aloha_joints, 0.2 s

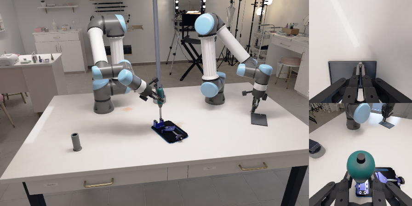R joints 10 -2 124 105 43 -112, 364 -51 196, -32 68 -66, 91 42 0, 35. L joints -54 -9 143 129 89 10, 342 576 60, -5 -9 -100, -90 44 0, 3. Camera 1625 -210 785, -89 9 -44, 12 99 -3
[-0.942, -0.152, 2.497, 2.244, 1.559, 0.176, 0.03, 0.178, -0.040, 2.161, 1.826, 0.754, -1.952, 0.41]

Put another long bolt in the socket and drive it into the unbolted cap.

[-0.844, -0.113, 2.416, 2.060, 1.509, 0.258, 0.00, 0.178, -0.039, 2.165, 1.834, 0.754, -1.952, 0.29]
